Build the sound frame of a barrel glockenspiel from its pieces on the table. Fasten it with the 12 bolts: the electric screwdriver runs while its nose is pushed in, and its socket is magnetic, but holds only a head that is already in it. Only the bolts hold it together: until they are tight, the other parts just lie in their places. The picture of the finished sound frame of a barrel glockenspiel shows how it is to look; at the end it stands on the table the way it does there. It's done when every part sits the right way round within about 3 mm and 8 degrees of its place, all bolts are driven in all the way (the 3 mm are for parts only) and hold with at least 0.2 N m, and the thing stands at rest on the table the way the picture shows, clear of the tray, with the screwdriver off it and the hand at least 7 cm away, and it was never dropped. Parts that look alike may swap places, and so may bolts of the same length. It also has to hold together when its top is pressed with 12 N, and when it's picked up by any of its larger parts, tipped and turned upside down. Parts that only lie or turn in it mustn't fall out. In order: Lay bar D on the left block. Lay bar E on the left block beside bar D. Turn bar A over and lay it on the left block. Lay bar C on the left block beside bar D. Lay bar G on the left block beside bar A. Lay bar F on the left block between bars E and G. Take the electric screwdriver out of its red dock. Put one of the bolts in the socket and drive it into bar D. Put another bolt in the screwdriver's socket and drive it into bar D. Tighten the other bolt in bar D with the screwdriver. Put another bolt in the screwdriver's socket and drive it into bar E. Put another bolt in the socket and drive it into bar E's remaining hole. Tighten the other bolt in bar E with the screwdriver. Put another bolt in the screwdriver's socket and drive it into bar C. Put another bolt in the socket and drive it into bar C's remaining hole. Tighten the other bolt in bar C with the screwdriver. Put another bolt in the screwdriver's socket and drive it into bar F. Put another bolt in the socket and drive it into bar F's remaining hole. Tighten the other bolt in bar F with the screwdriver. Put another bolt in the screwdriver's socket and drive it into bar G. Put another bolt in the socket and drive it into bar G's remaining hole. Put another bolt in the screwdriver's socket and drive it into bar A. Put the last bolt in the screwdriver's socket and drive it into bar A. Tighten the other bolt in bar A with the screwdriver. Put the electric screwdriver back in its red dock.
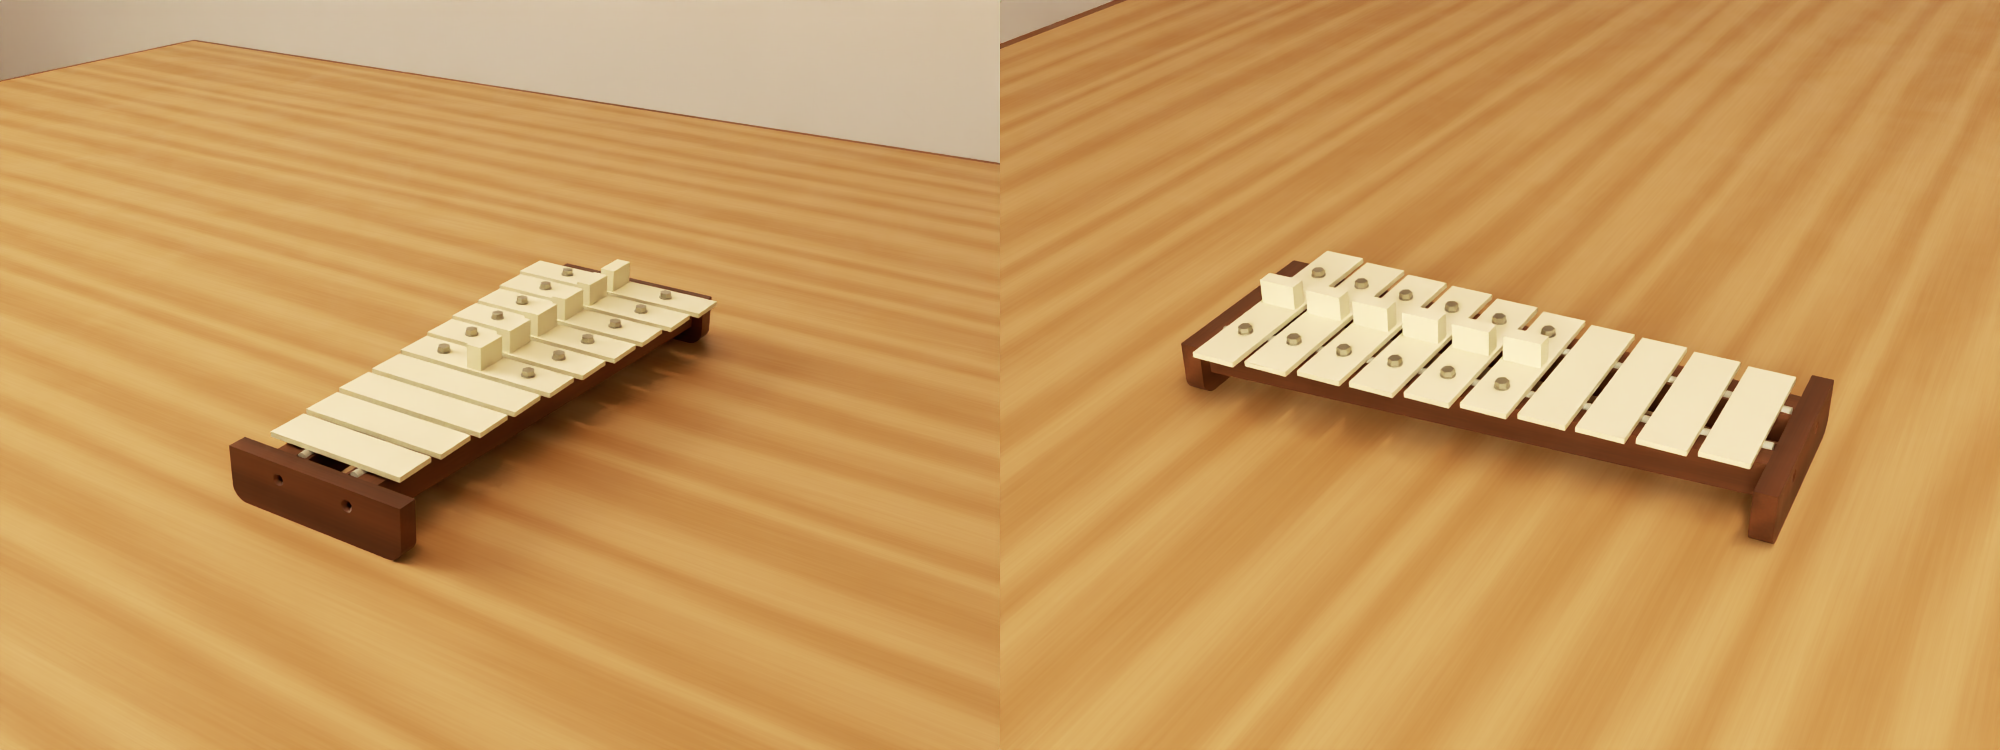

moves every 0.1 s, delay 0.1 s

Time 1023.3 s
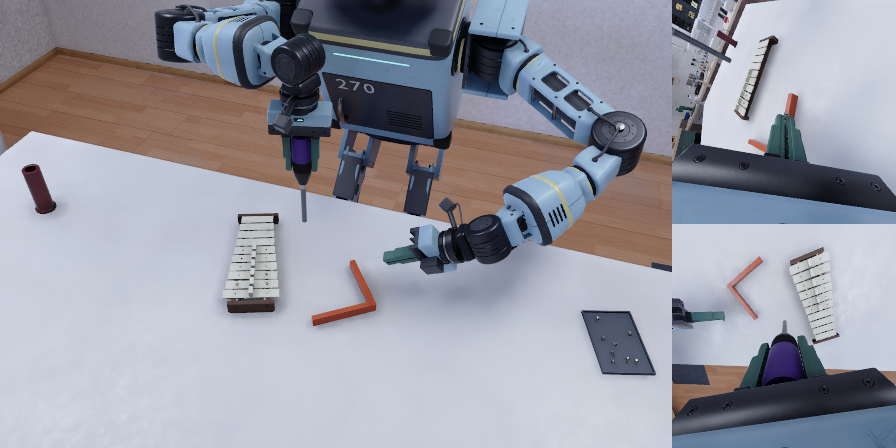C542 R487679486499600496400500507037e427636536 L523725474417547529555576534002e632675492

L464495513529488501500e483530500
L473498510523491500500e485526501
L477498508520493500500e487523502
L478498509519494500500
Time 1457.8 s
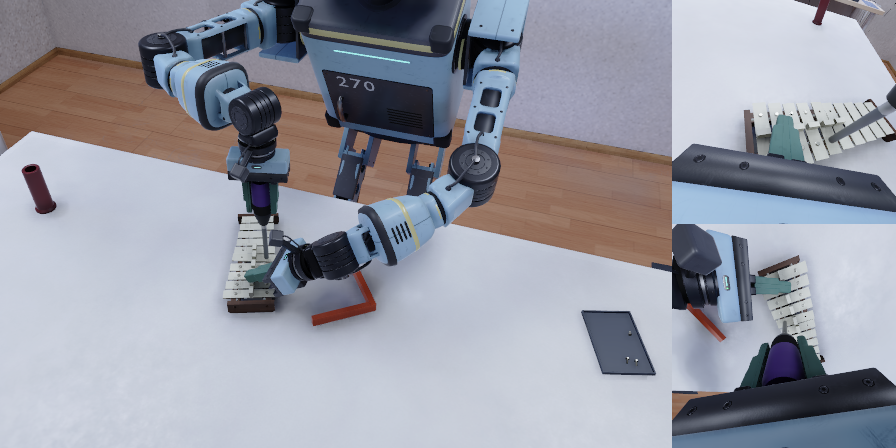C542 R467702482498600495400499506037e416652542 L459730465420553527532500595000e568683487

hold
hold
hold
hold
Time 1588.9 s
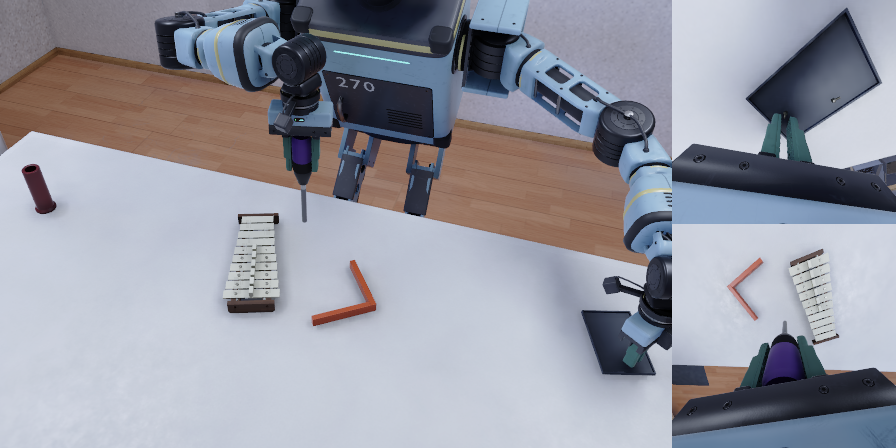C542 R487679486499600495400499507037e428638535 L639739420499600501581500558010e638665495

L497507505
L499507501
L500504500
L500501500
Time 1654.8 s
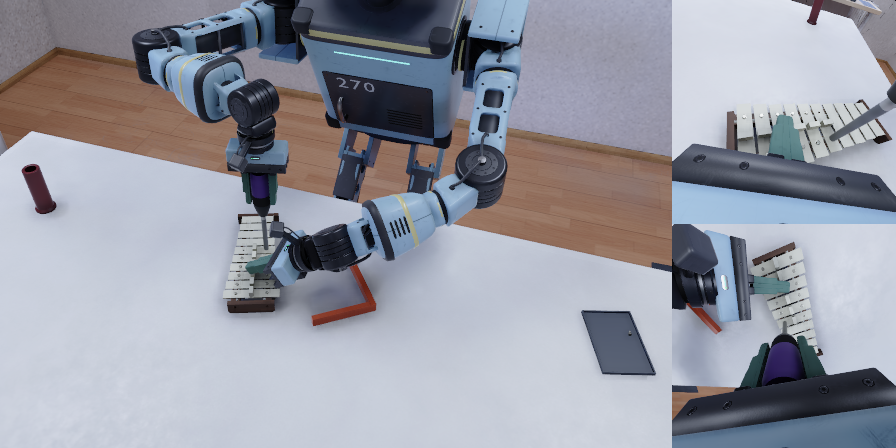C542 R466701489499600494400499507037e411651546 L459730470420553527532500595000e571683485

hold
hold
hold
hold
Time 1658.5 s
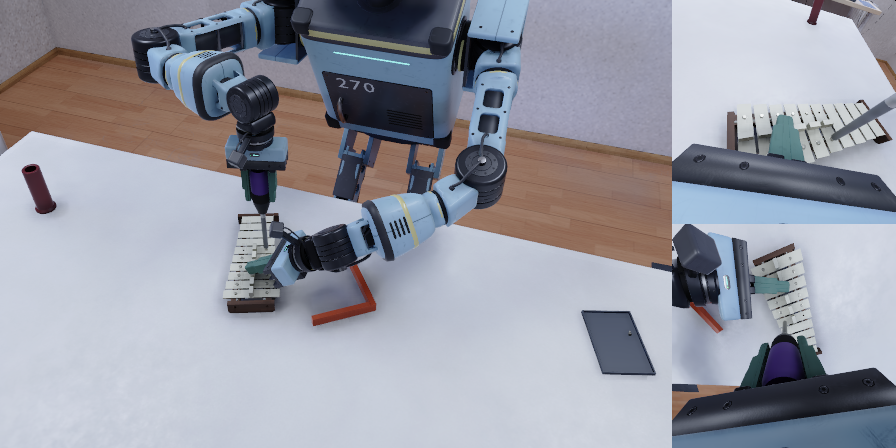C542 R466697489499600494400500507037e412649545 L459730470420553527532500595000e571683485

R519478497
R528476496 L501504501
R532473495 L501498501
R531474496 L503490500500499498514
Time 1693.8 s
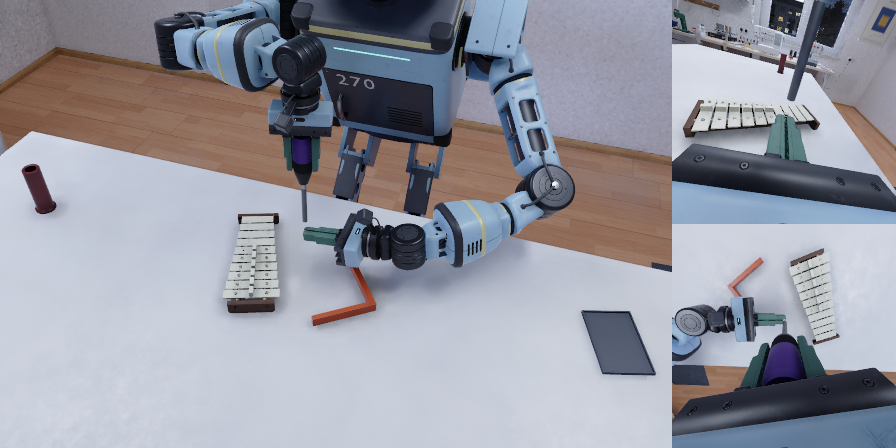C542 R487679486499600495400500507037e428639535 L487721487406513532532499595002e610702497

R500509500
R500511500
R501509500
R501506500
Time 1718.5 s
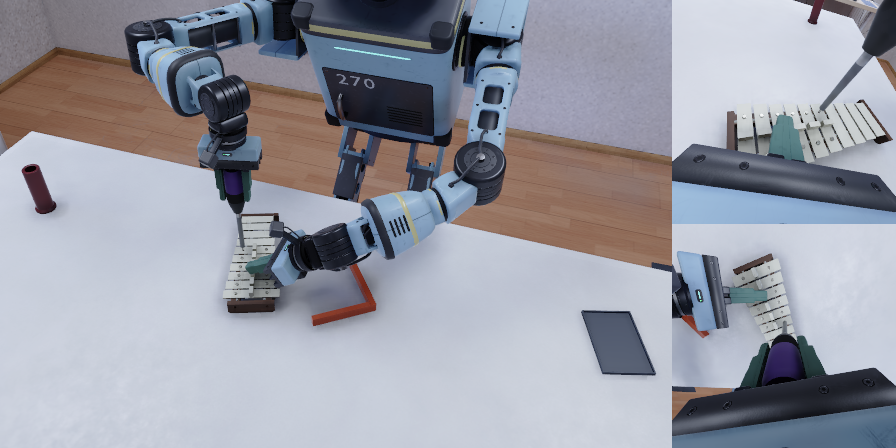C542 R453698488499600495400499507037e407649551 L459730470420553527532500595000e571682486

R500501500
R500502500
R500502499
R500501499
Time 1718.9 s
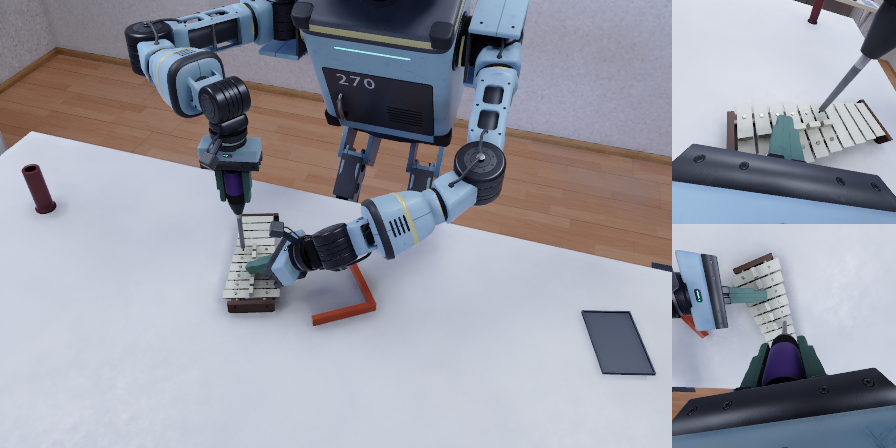C542 R453699488499600495400500507037e407650551 L459730470420553527532500595000e571682486

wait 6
R500500500
hold
hold
hold
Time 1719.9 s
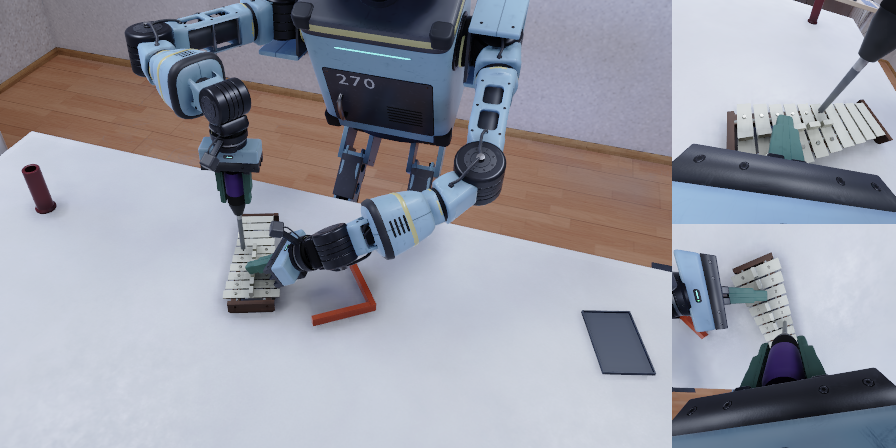C542 R453700488499600495400499507037e407650551 L459730470420553527532500595000e571682486

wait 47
R500501500
hold
hold
R500500499
hold
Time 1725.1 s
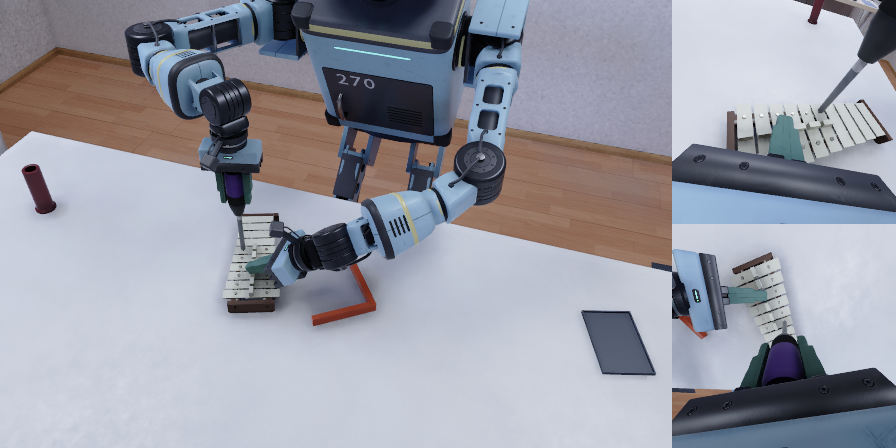C542 R453700488499600495400499507037e407650551 L459730470420554527532500595000e571682486

hold
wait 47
R500501500
R500503500
R500505500
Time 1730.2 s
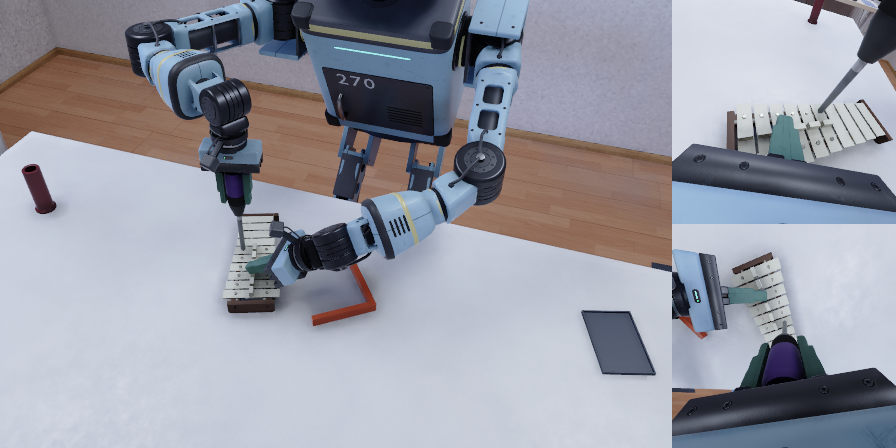C542 R453700488499600495400499507037e407650551 L459730470420554527532500595000e571682486

R499506500
R499507499
R499508499
R500508500
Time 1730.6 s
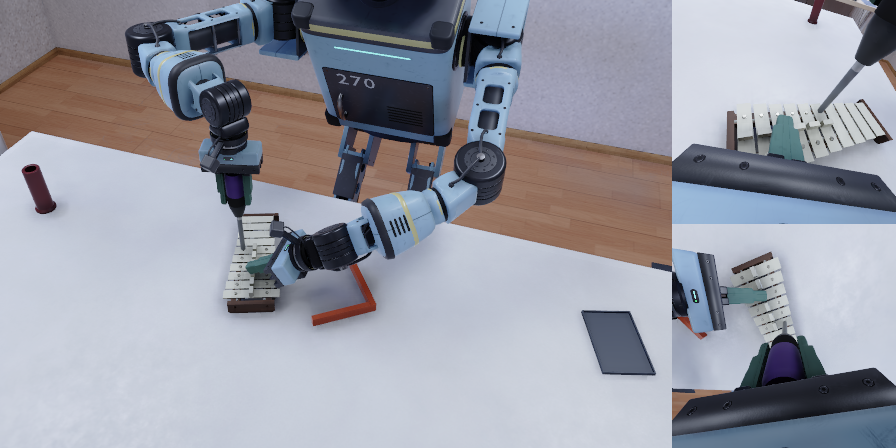C542 R453701488499600495400499507037e407651551 L459730471420554527532500595000e571682486

hold
hold
hold
hold
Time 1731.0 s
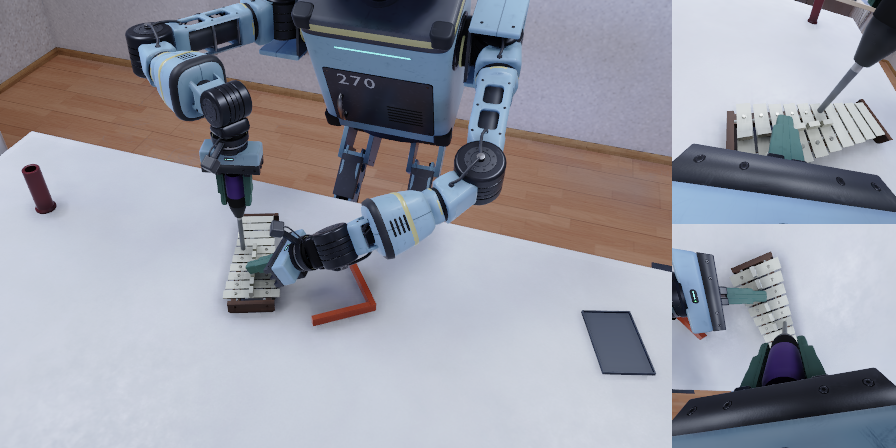C542 R453701488499600495400499507037e407651551 L459730471420554527532500595000e571682486

hold
hold
hold
hold
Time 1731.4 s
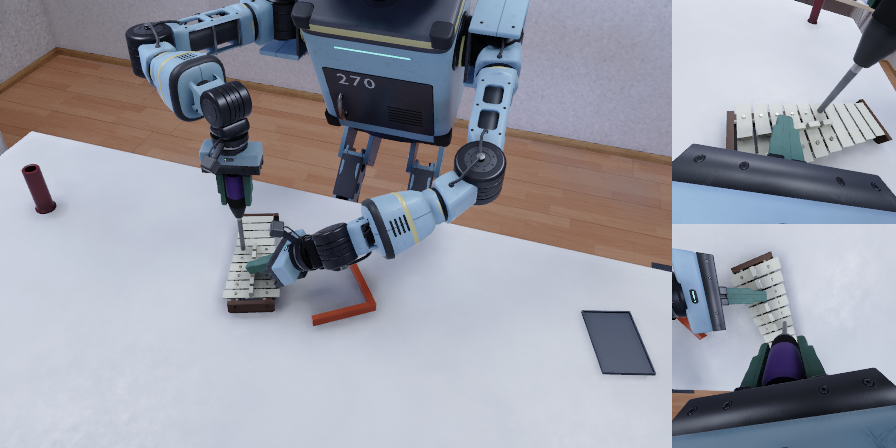C542 R453702488499600495400499507037e407651551 L459730471420554527532500595000e571682486

hold
hold
hold
hold
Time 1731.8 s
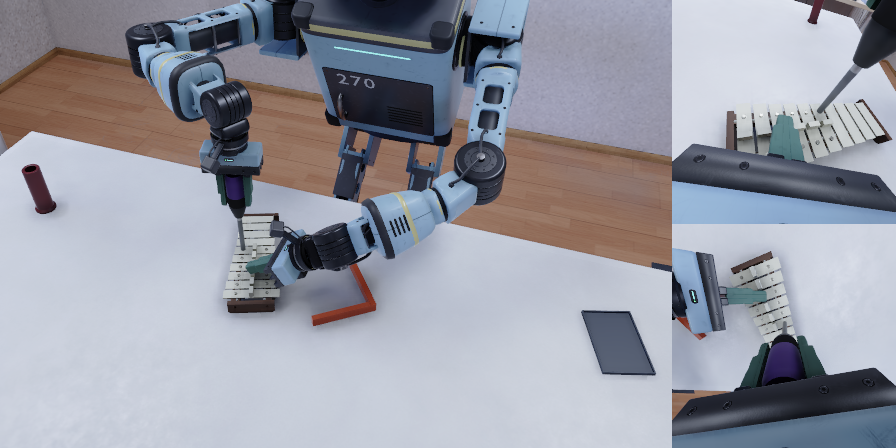C542 R453702488499600495400499507037e407651551 L459730471420554527532500595000e571682486

hold
hold
hold
hold
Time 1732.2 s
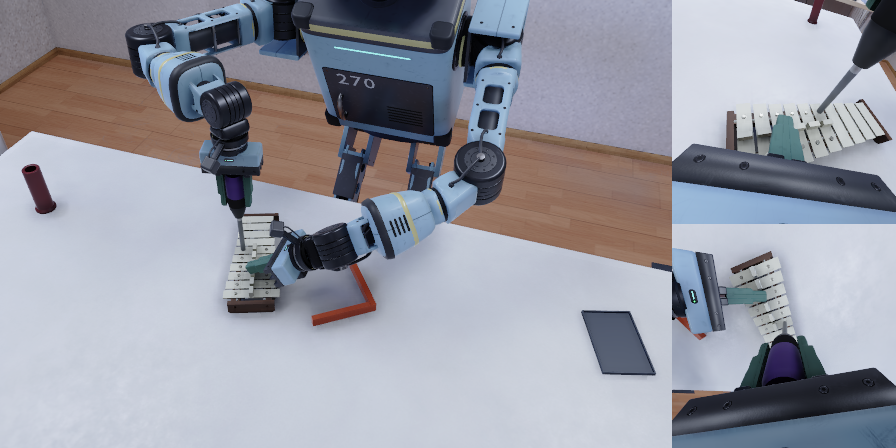C542 R453702488499600495400499507037e407651551 L459730471420554527532500595000e571682486

hold
hold
hold
hold
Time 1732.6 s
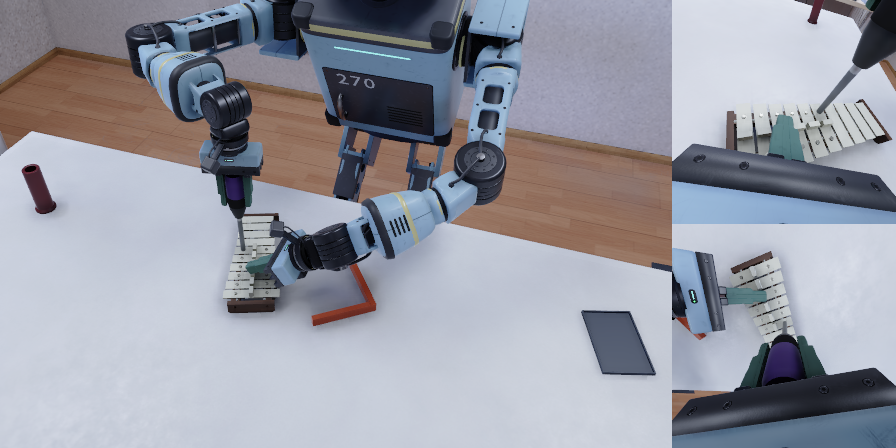C542 R453702488499600495400499507037e407651551 L459730471420554527532500595000e571682486

hold
hold
hold
hold
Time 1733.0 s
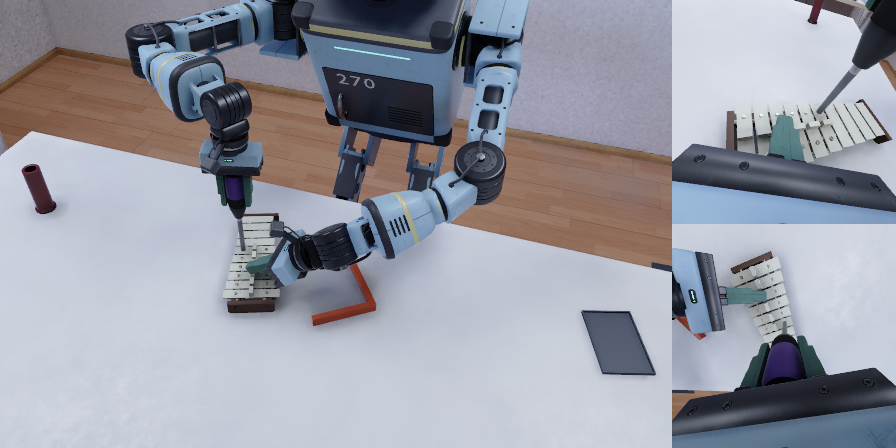C542 R453702488499600495400499506037e407651551 L459730471420554527532500595000e571682486

hold
hold
hold
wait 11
R500501500
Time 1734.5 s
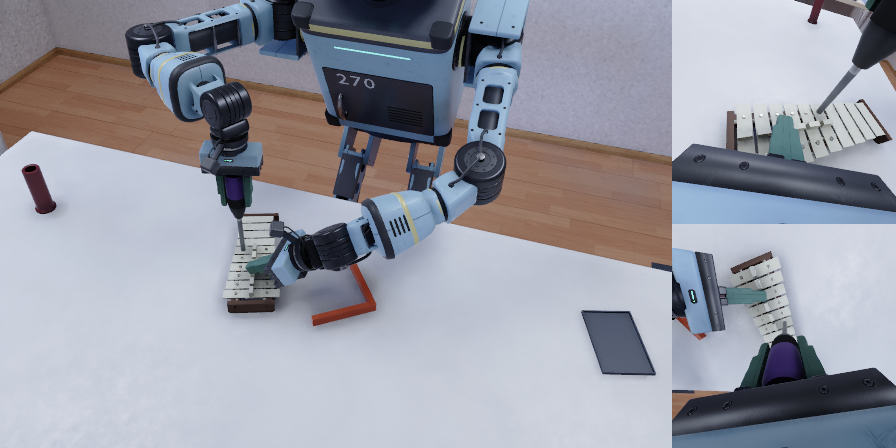C542 R453702488499600495400499507037e407651551 L459730471420554527532500595000e571682486

R500496500
R501490500
R502484499
R511485500
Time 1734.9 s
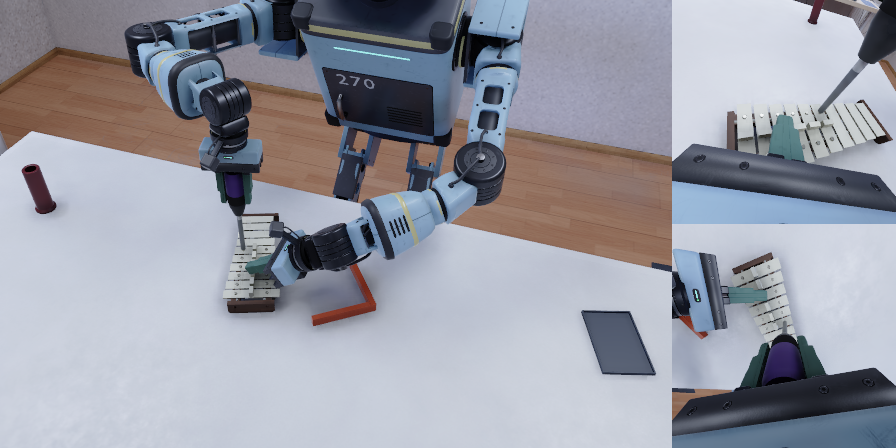C542 R454698488499600495400499507037e407649551 L459730470420554527532500595000e571682486

R523493501
R526499501
R523501500
R515504500
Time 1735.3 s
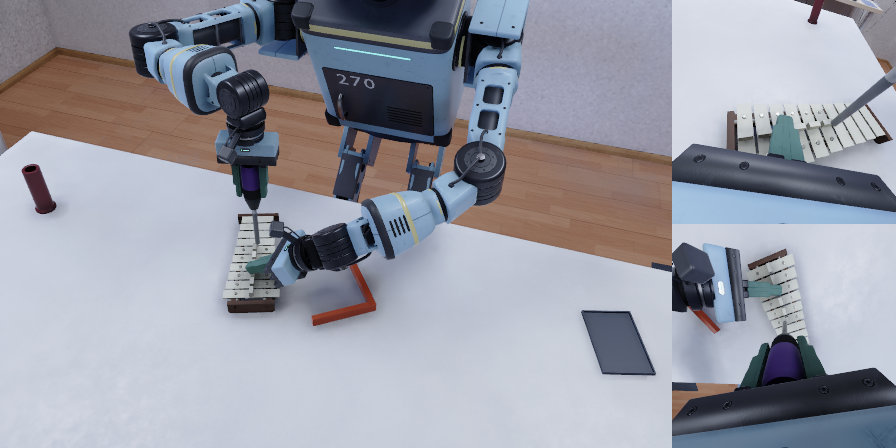C542 R464697488499600495400499507037e411649546 L459730470420554527532500595000e571682486

R507508500
R501508499
R500506499
R500504499
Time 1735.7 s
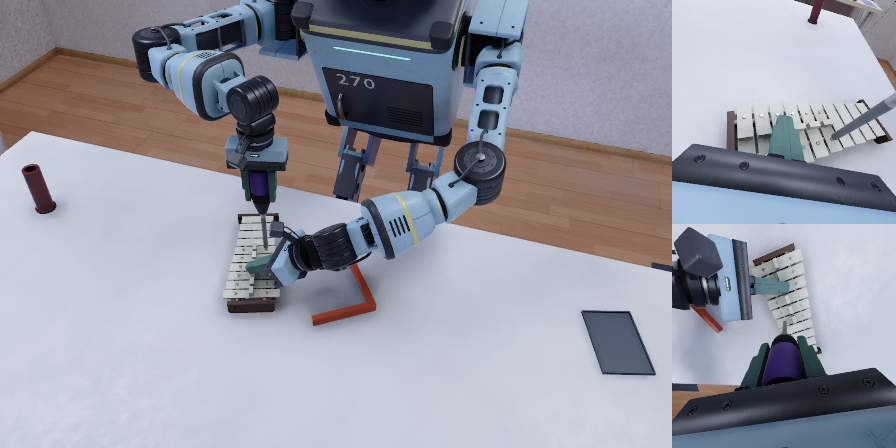C542 R466700488499600495400499507037e412650545 L459730470420554527532500595000e571682486

R500504500
R499504500
R499506500
R499507500
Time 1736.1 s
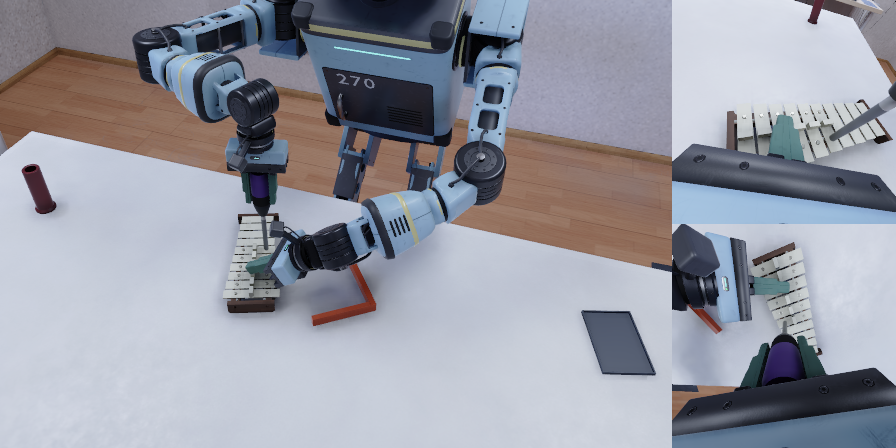C542 R466701488499600495400500507036e412651545 L459730471420554527532500595000e571682486

R500508500
hold
hold
hold
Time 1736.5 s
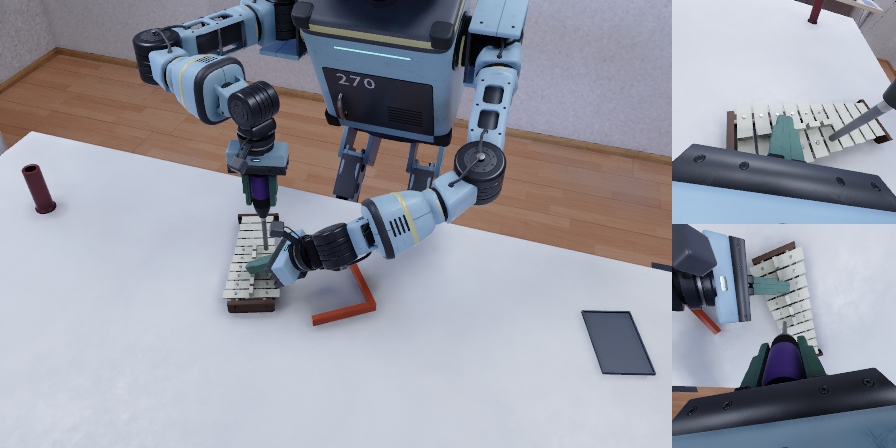C542 R466702488499600495400499507037e412651545 L459730471420554527532500595000e571682486

hold
hold
hold
hold
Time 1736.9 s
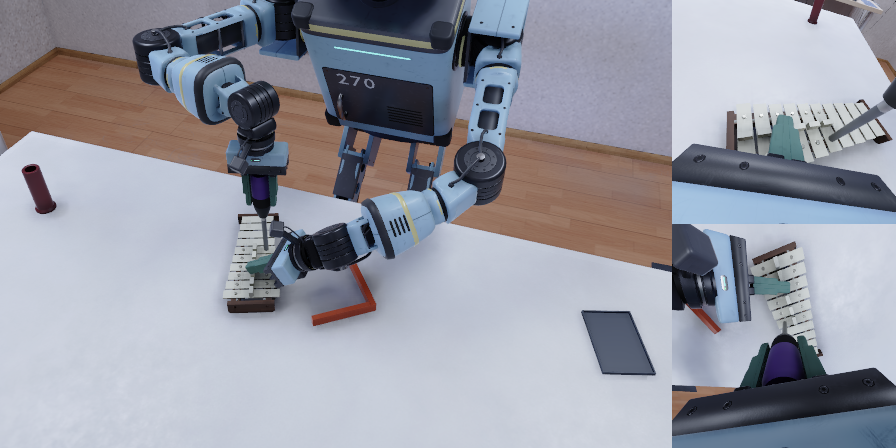C542 R466702488499600495400499507037e412651545 L459730471420554527532500595000e571682486

hold
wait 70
R499502500
R499497500
R498490500500501500500
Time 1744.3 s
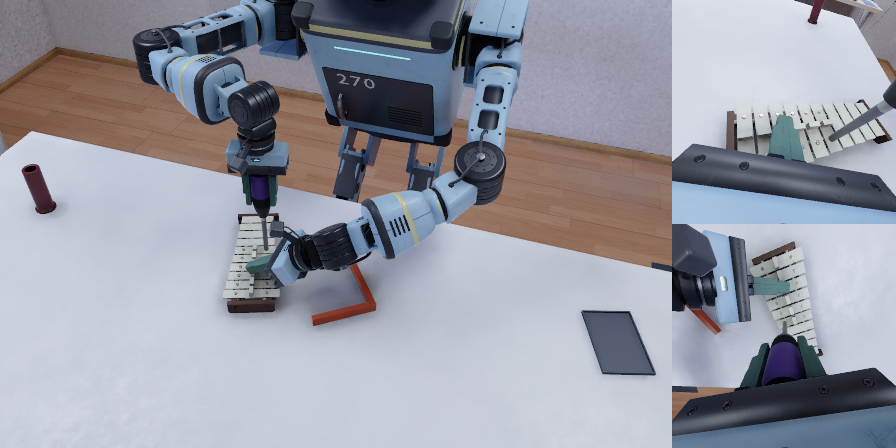C542 R466701488499600495400499507037e412651545 L459730471420554527532500595000e571682486

R495480501500502500500
R486473504500505500500
R472479509500511500500
R460485513501516500500 L501503501
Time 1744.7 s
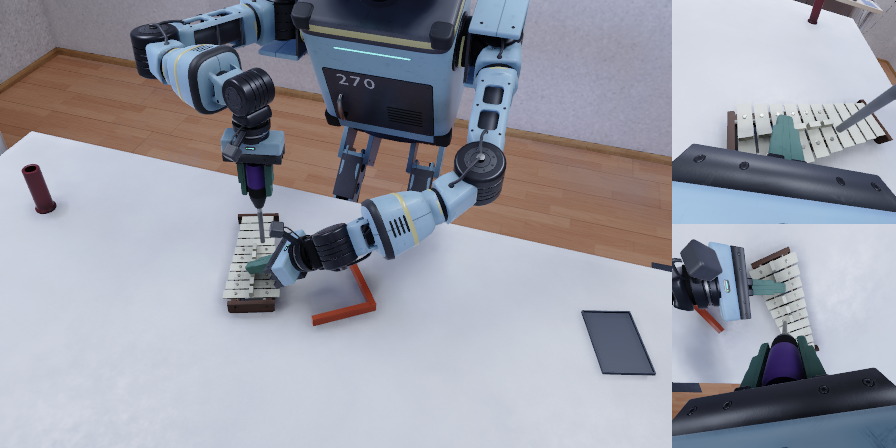C542 R461693490499600495401500513037e408647550 L459730470420553527532500595000e571682486

R453489515501518500500 L500498501
R453492516501519499500e479496532 L502489500
R453492516501519500500 L505475499
R452491516500519500500 L512467496
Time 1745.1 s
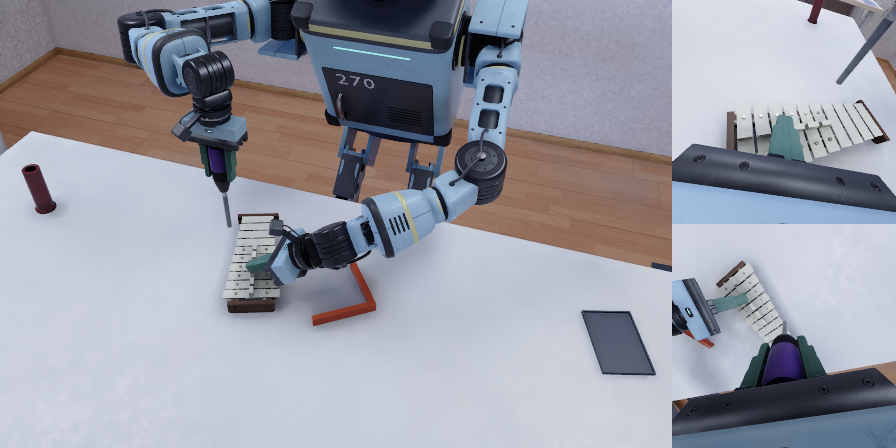C542 R441689496499600496408500540037e399646563 L459726470420554527532500595000e573677485

R452493516500519500500 L523466493
R452491516500519500500 L529462489
R453491516501518501500 L530464489
R452492516501519501500 L528468490
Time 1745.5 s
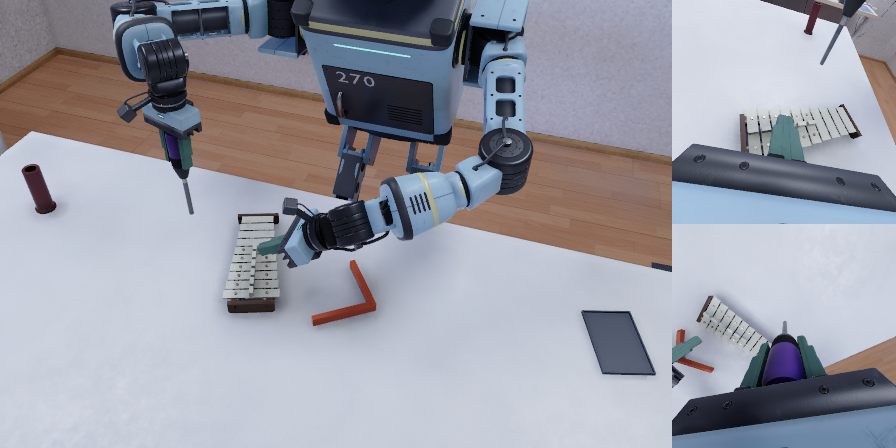C542 R419686503498600497424500565037e393646576 L470711467420554526532500595000e586668481

R453492516500519500500 L523474492e522485495
R453491516500519500500e494497523 L518480494
R452491517500519501500 L512488497
R453491516500518501500 L506491498
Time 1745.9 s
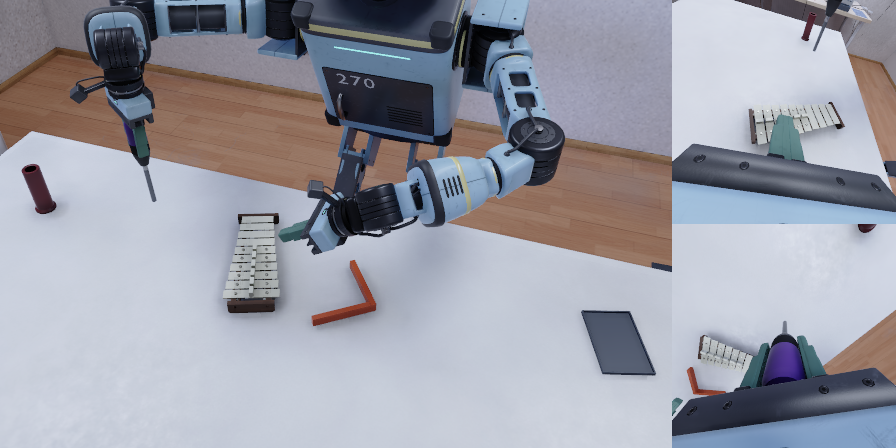C542 R398682510497600498446500584037e390645586 L479699464420554526532500595000e593662480

R453495517501519500500 L503500499
R453491516500519501500
R451491516499519501500 L500500500
R453492515499518501500
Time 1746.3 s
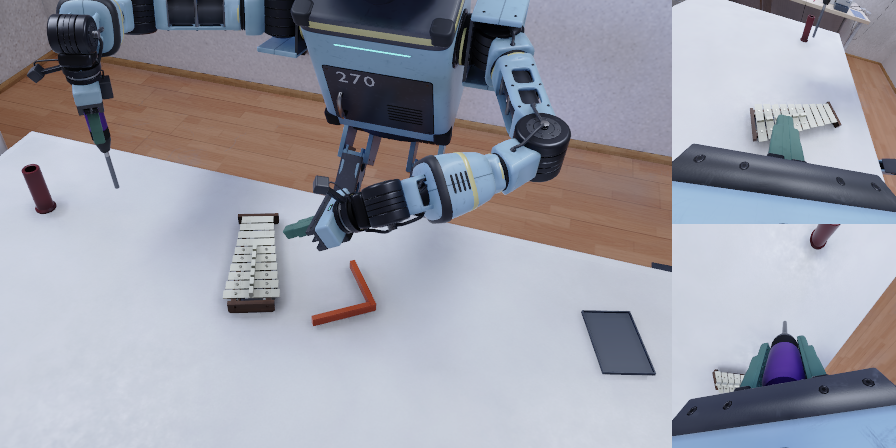C542 R377679517496600500472499596037e389646591 L480699463420554527532500595000e594662480

R455492515500518501500
R461493513500516501500
R468494510500513501500
R476495508500510501500
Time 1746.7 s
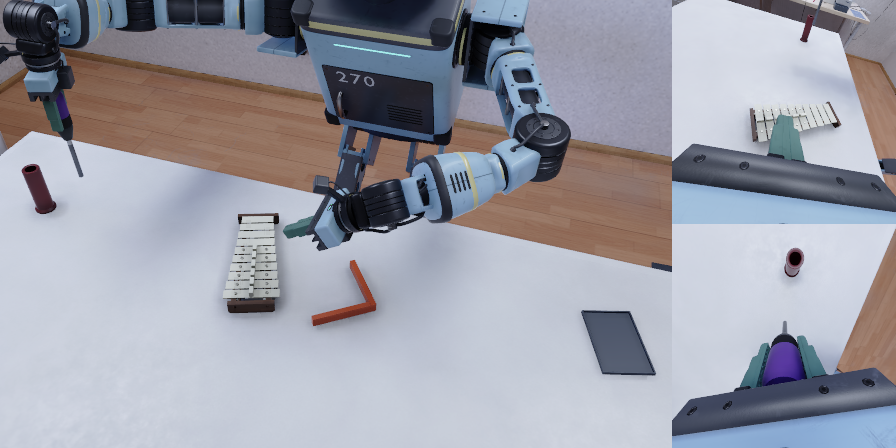C542 R358676523495600500498500600037e389644590 L480699463420554527532500595000e594662480

R484496505500506501500
R491497502500503501500
hold
R500499500
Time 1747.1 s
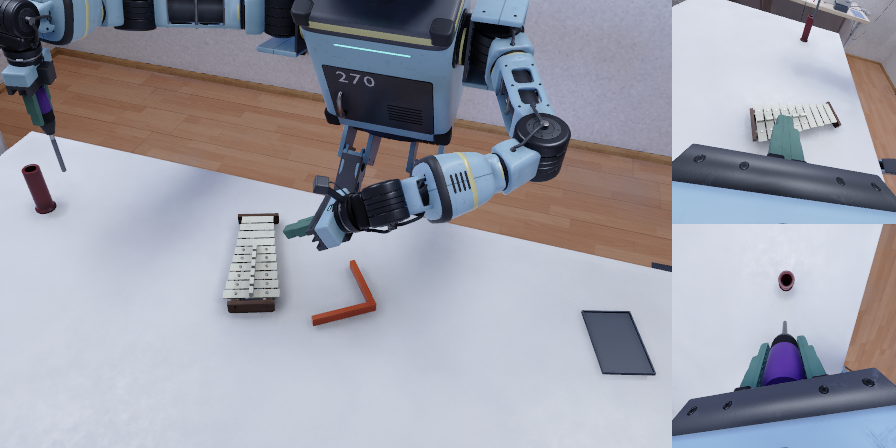C542 R351675525495600501507500600037e389644589 L480699463420554527532500595000e594662480

R500499500
hold
hold
hold
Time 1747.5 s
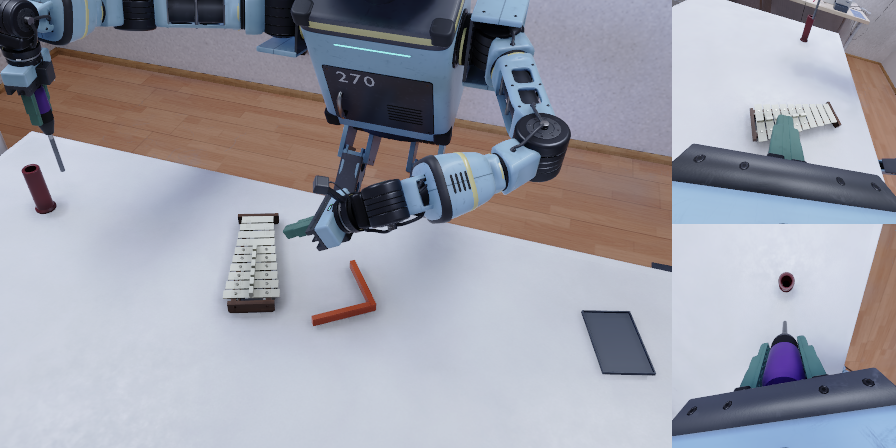C542 R351675525494600501507500600037e389644589 L480699463420554527532500595000e594662480

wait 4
B500498500
B500492500
B500483500
B500476500
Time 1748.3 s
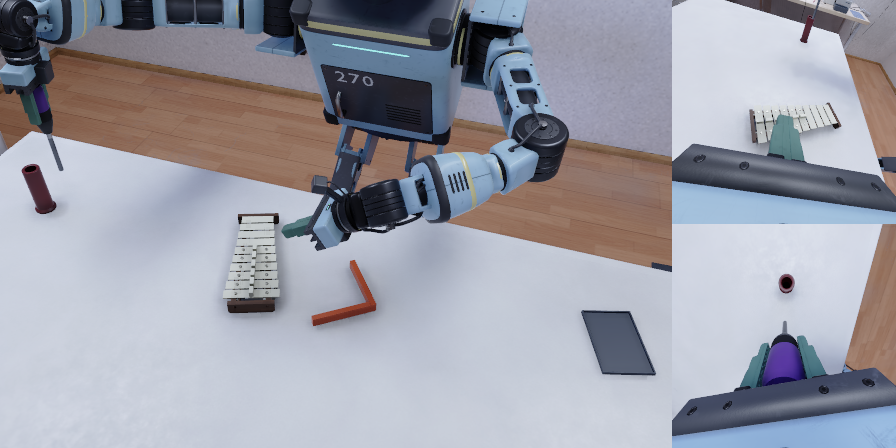C542 R349675526494600501507499600037e386644590 L477699464420554527532500595000e591662481

B500472500
B500470500
B500470500
B500472500
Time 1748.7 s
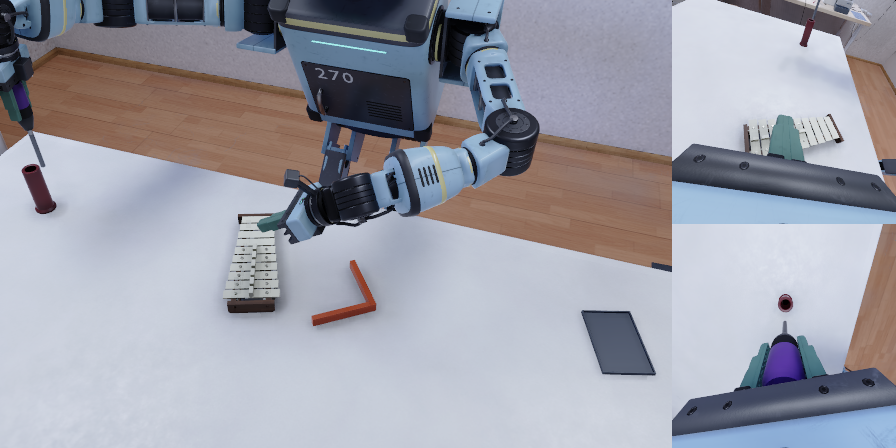C542 R336675530494600501507500600037e374644594 L465699469420554527532500595000e578662486

B500477500
B500485500
B500493500
hold
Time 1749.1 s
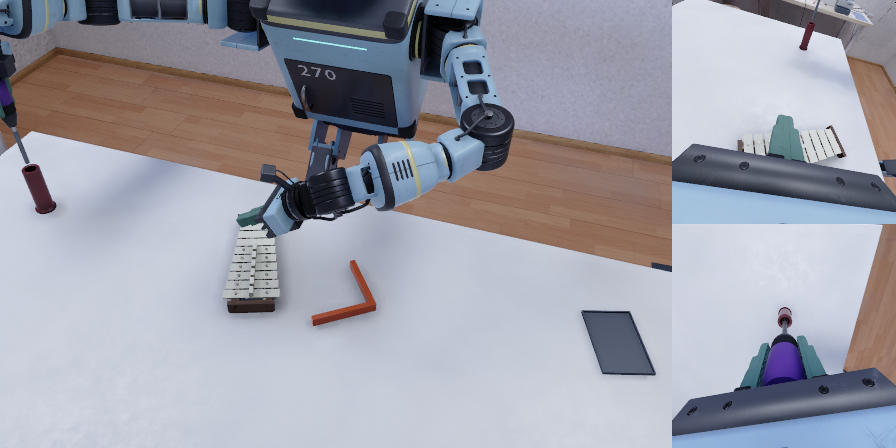C542 R328676533495600501507500600037e367644597 L457699471421554527532500595000e571662488

hold
hold
hold
hold
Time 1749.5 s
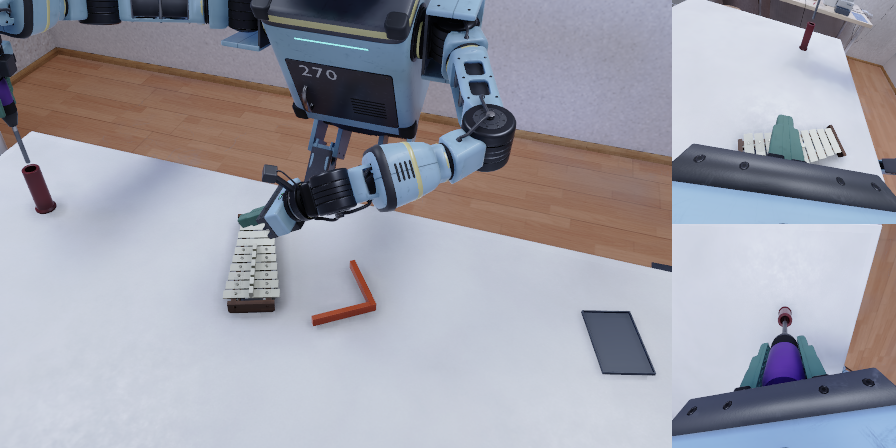C542 R329675533494600501507500600037e367644597 L458699471420554527532500595000e572662488

hold
hold
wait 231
R500502500
R500506500
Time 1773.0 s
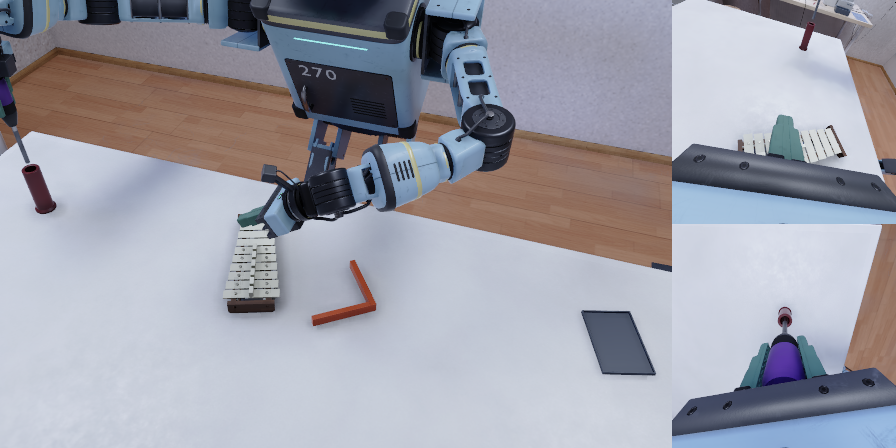C542 R329676533494600501507500600037e367644597 L458699471420554527532500595000e572662488

R500514500
R500521500
R499526501
R500529501
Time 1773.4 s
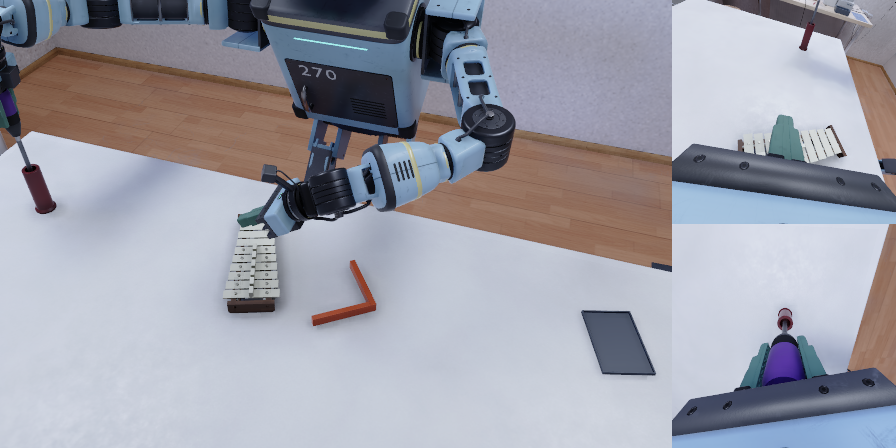C542 R329685533494600501507499600037e366647599 L458699471420554527532500595000e572662488

R500530500
R500531500
R500529500
R500523501
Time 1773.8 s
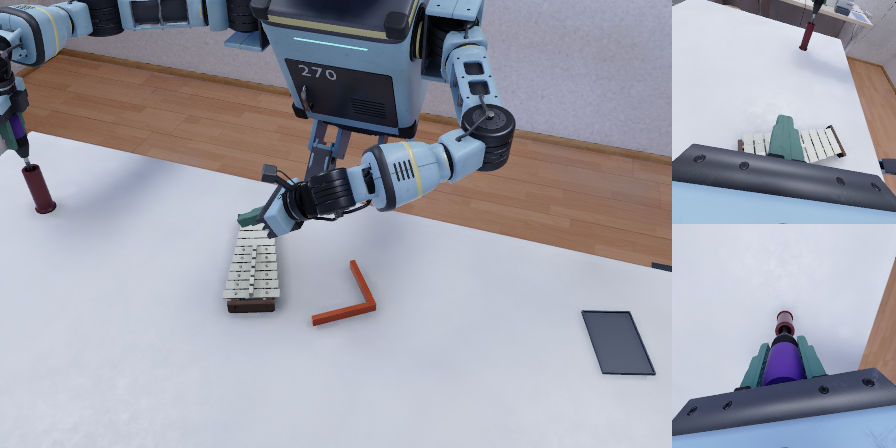C542 R329699533494600501507499600037e366652601 L458699471420554527532500595000e572662488

R501517501
R501512500
R501509499
R500507499
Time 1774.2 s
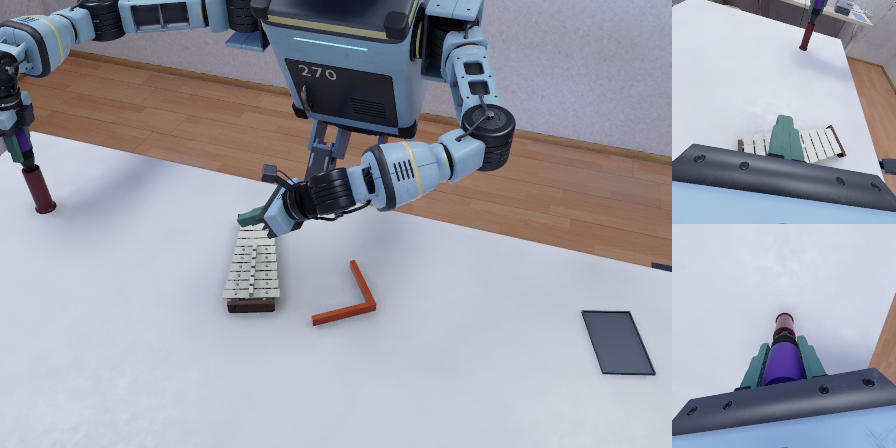C542 R329706533494600501507500600037e366654601 L458699471420554527532500595000e572662488

R500504500
R500501500500500500523
R500500500
hold
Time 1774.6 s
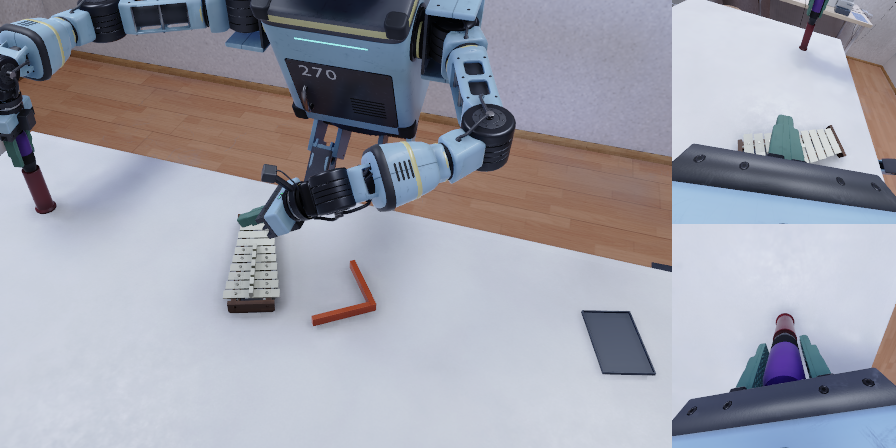C542 R329707533494600501507500600058e366655601 L458699471420554527532500595000e572662488

hold
hold
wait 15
R500496500
R500491500
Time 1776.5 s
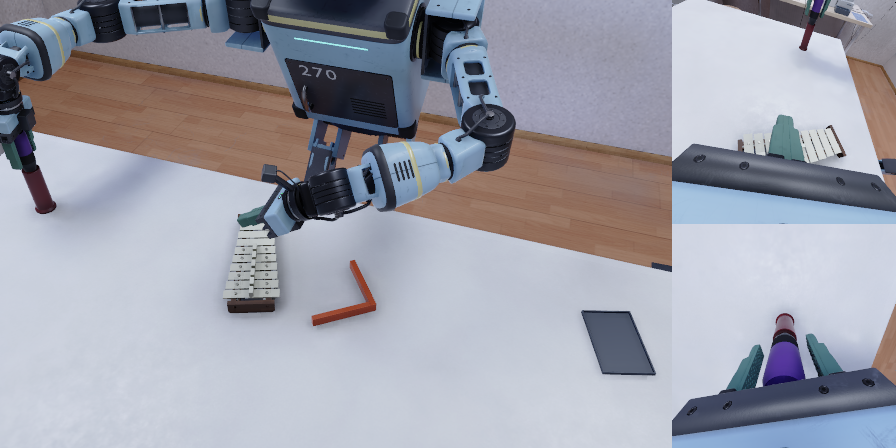C542 R329707533494600501507500600060e366655601 L458699471420554527532500595000e572662488

R500482500
R500473500
R500467500
R500465500
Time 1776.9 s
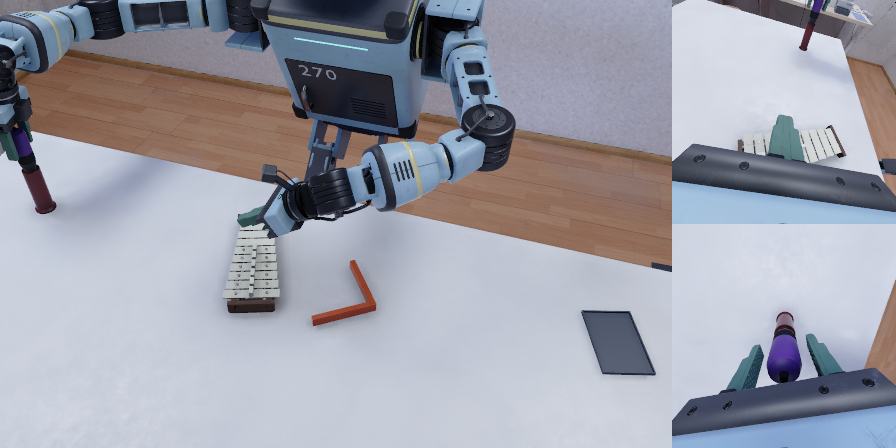C542 R329697533494600501507500600060e366651600 L458699471420554527532500595000e572662488

R500469500
R500474500
R500481500
R500488500
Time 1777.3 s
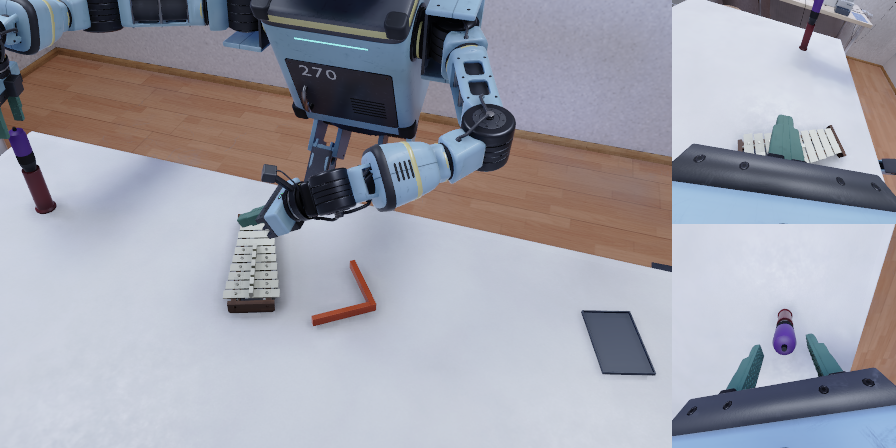C542 R329684533495600501507500600060e367648598 L458699471420554527532500595000e572662488

R500494500
hold
hold
hold
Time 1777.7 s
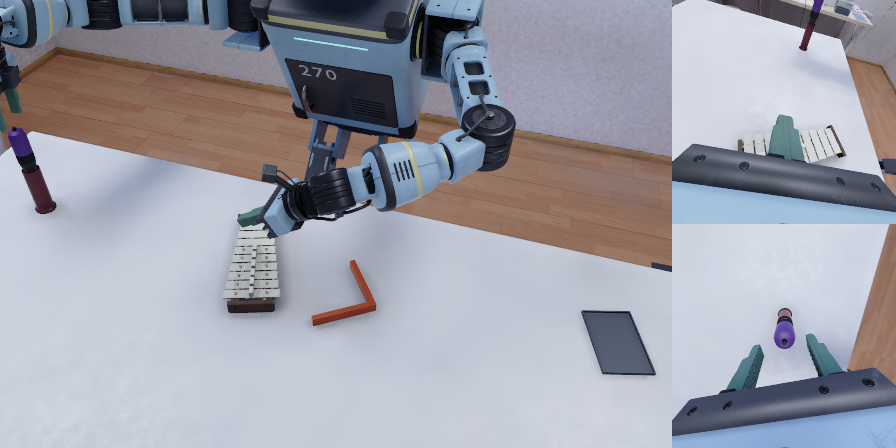C542 R329682533494600501507500600060e367647598 L458699471420554527532500595000e572662488

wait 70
L500500500500500500540
L503500499500500500540
L509499499500500500540
L518498498500500500540
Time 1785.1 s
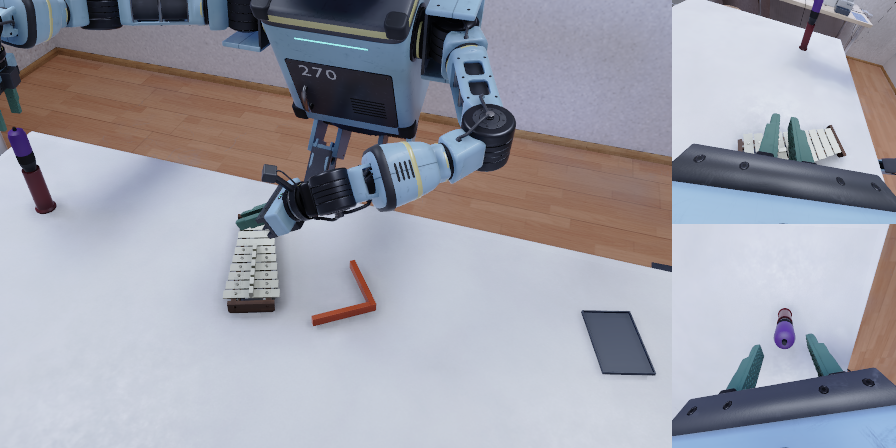C542 R329682533494600501507500600060e367647598 L459699471420554527532500595027e573662488

R500500500 L528498496
L536498494
L541497494
L542497494e535497507
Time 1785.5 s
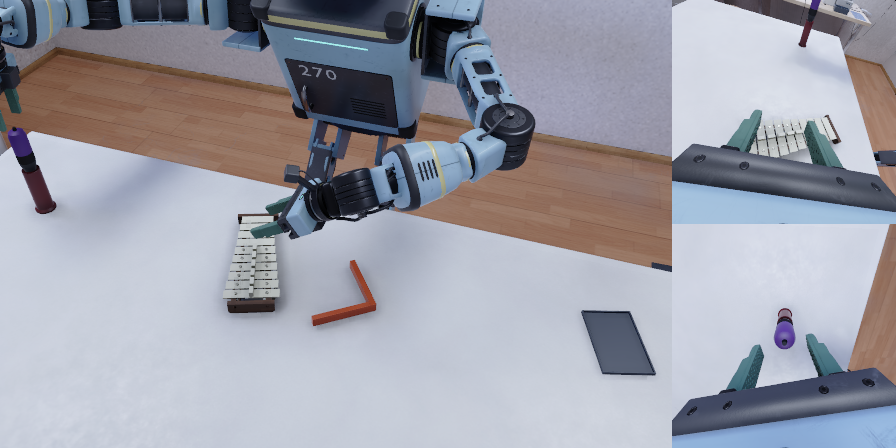C542 R329682533494600501507500600060e367647598 L472698469420554527532500595060e587663490

Re500496501 L541497494
L538498494
L532498495
L524501497
